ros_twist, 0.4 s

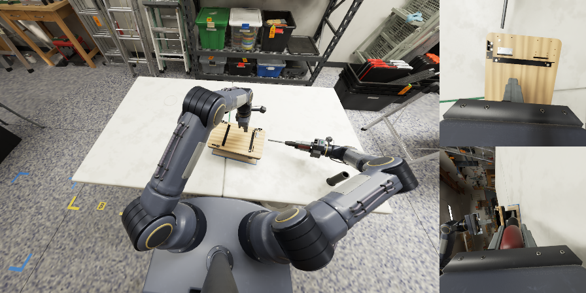R 525 -390 95, 34 89 -29, -10 -27 -96, 34. L 560 -92 153, -4 -20 -98, -98 18 0, 0. Base. Camera 42 4 798, 52 5 -85, 10 -100 0

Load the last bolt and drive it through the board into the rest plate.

right_twist: {linear: {x: 0.000, y: 0.000, z: 0.000}, angular: {x: 0.00, y: 0.00, z: 0.00}}
right_gripper: {position: 0.000}
left_twist: {linear: {x: 0.000, y: 0.000, z: 0.000}, angular: {x: 0.00, y: 0.00, z: 0.00}}
left_gripper: {position: 0.000}
cmd_vel: {linear: {x: 0.000, y: 0.000}, angular: {z: 0.000}}
